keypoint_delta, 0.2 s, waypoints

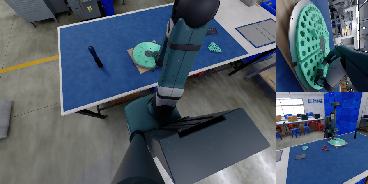R 176 643 559, 46 82 34, -49 -9 87, 5, tips 18 33 106, 18 62 107, 7 45 62. Base. Camera 676, 0 93 36, 100 0 0

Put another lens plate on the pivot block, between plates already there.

R497500502497500505502501496t500504498i500495498m500499501 B500500500
